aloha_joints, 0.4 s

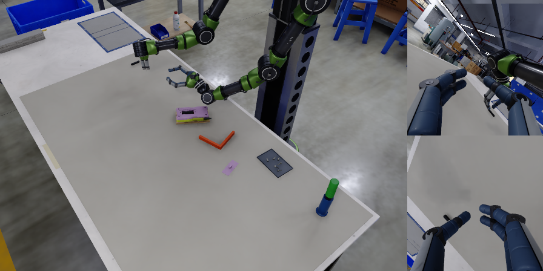R joints 20 24 66 -58 -102 -82, 500 -517 856, -17 -27 -95, 53 79 -32, 16, tips 0 -17 145, 12 16 147, -12 15 147. L joints -41 14 47 146 -70 -35, 508 -235 949, 73 -65 22, -64 -53 56, 30, tips 0 24 146, 12 -23 147, -12 -23 147. Torso joints 672. Base. Camera 1230 1010 1995, -41 -55 -73, -80 60 0
[-0.722, 0.251, 0.815, 2.550, -1.230, -0.610, 0.24, 0.000, 0.024, 0.146, 0.012, -0.023, 0.147, -0.012, -0.023, 0.147, 0.348, 0.411, 1.157, -1.011, -1.772, -1.438, 0.12, 0.000, -0.017, 0.145, 0.012, 0.016, 0.147, -0.012, 0.015, 0.147, 0.672, 0.000, 0.000, 0.000]

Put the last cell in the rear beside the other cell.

[-0.722, 0.252, 0.815, 2.551, -1.230, -0.611, 0.24, 0.000, 0.024, 0.146, 0.012, -0.023, 0.147, -0.012, -0.023, 0.147, 0.361, 0.408, 1.162, -1.004, -1.745, -1.459, 0.20, 0.000, -0.022, 0.146, 0.012, 0.021, 0.147, -0.012, 0.021, 0.147, 0.672, 0.000, 0.000, 0.000]
